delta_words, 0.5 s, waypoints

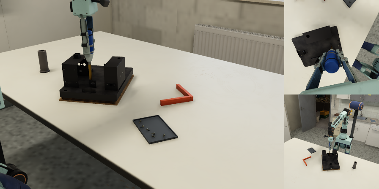R -200 312 1094, 0 100 0, -18 0 -98, 36. Base. Camera 514, 0 42 91, 100 0 0

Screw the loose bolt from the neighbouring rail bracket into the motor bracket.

R down 7 near 1 tipaway 0 close 36 B500500500
